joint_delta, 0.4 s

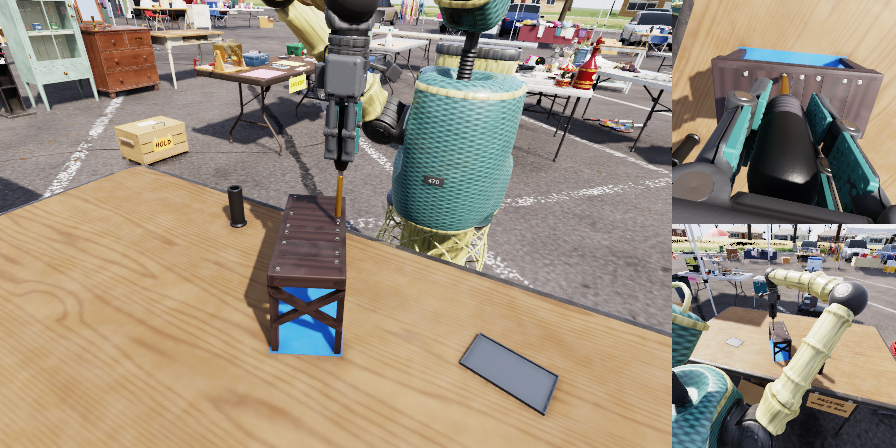R joints 144 28 55 96 -45 -85 127, 689 -90 347, 0 0 -100, 97 24 0, 33. Torso joints 435. Base. Camera 1244 162 564, -77 -36 -53, -45 89 5

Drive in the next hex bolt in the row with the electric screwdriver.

R499499496508499509503490 B500500500
